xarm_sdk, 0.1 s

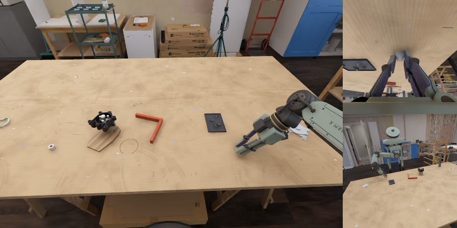R 606 -282 28, 3 50 -86, -100 6 0, 19. Base. Camera 239 -3 554, 73 -3 -68, -4 -100 0
arm.set_servo_cartesian([605.8, -282.1, 27.9, -179.8, 30.2, -93.4])
arm.set_gripper_position(137)
base.move(0.0, 0.0, 0.0)

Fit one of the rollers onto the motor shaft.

arm.set_servo_cartesian([605.8, -282.1, 33.9, -179.8, 30.3, -93.4])
arm.set_gripper_position(73)
